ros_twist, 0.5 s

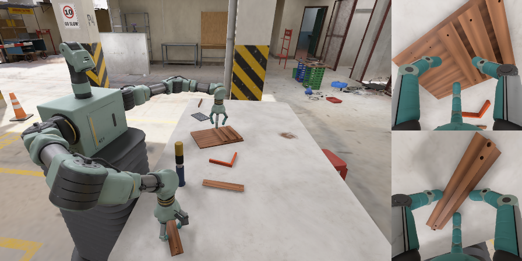R 448 -158 8, 0 0 -100, -81 -59 0, 53, tips 0 -37 140, 29 17 140, -29 17 140. L 451 632 88, 0 1 -100, 81 58 1, 64, tips 0 40 147, 35 -20 147, -34 -20 147. Base. Camera 706 -610 702, -28 84 -47, 95 32 0

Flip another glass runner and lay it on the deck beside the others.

right_twist: {linear: {x: 0.002, y: -0.001, z: -0.006}, angular: {x: 0.00, y: 0.00, z: 0.00}}
right_gripper: {position: 0.049}
right_thumb: {thumb_x: 0.000, thumb_y: 0.003, thumb_z: -0.007}
right_index: {index_x: -0.003, index_y: -0.003, index_z: -0.006}
right_middle: {middle_x: 0.003, middle_y: 0.000, middle_z: -0.006}
left_twist: {linear: {x: 0.000, y: 0.000, z: 0.000}, angular: {x: 0.00, y: 0.00, z: 0.00}}
left_gripper: {position: 0.063}
left_thumb: {thumb_x: 0.000, thumb_y: 0.000, thumb_z: 0.000}
left_index: {index_x: 0.000, index_y: 0.000, index_z: 0.000}
left_middle: {middle_x: 0.000, middle_y: 0.000, middle_z: 0.000}
cmd_vel: {linear: {x: 0.000, y: 0.000}, angular: {z: 0.000}}
